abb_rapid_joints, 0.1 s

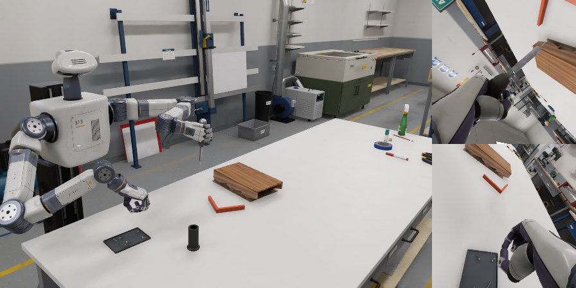R joints 37 37 -40 118 53 -76 1, 497 -95 96, 7 1 -100, 61 79 5, 0, tips 18 41 106, 19 53 107, 6 44 70, -10 41 62, -21 40 56. L joints 89 57 -90 130 13 -111 2, 528 356 301, 25 96 -15, -95 27 18, 0, tips 35 -64 103, 20 -38 67, 6 -37 67, -9 -31 65, -21 -29 64. Torso joints 628. Base. Camera 1391 -1005 815, -50 80 -33, 85 53 3
T_ROB_R: MoveAbsJ [37.0,37.0,-39.8,118.4,53.3,-76.2,1.4], vmax, fine, tool0;
T_ROB_R: g_MoveTo 0.0;
T_ROB_R: Set_thumb [17.9,41.4,105.6];
T_ROB_R: Set_index [19.1,53.2,107.5];
T_ROB_R: Set_middle [6.2,43.6,69.9];
T_ROB_R: Set_ring [-9.8,40.6,62.1];
T_ROB_R: Set_little [-20.8,40.0,56.1];
T_ROB_L: MoveAbsJ [88.8,57.0,-89.9,130.4,12.6,-110.8,2.1], vmax, fine, tool0;
T_ROB_L: g_MoveTo 0.0;
T_ROB_L: Set_thumb [34.7,-64.1,102.7];
T_ROB_L: Set_index [19.8,-38.5,66.8];
T_ROB_L: Set_middle [5.6,-36.5,67.1];
T_ROB_L: Set_ring [-9.0,-30.7,65.0];
T_ROB_L: Set_little [-21.4,-29.1,63.8];
Set_torso [628.4];
Set_base [0.0,0.0,0.0];

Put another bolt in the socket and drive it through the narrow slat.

T_ROB_R: MoveAbsJ [31.3,37.2,-38.2,117.1,51.0,-73.1,8.0], vmax, fine, tool0;
T_ROB_R: Set_thumb [18.1,42.0,104.7];
T_ROB_R: Set_index [19.3,52.1,106.7];
T_ROB_R: Set_middle [6.1,43.7,70.1];
T_ROB_R: Set_ring [-9.9,41.1,61.8];
T_ROB_R: Set_little [-20.6,40.0,56.2];
T_ROB_L: MoveAbsJ [87.0,64.6,-90.9,130.4,10.4,-107.6,2.6], vmax, fine, tool0;
T_ROB_L: Set_thumb [34.4,-65.8,102.2];
T_ROB_L: Set_index [20.7,-44.8,57.7];
T_ROB_L: Set_middle [5.5,-44.4,60.2];
T_ROB_L: Set_ring [-10.3,-40.8,54.2];
T_ROB_L: Set_little [-22.4,-40.2,47.0];
Set_torso [632.0];
Set_base [0.0,0.1,0.0];
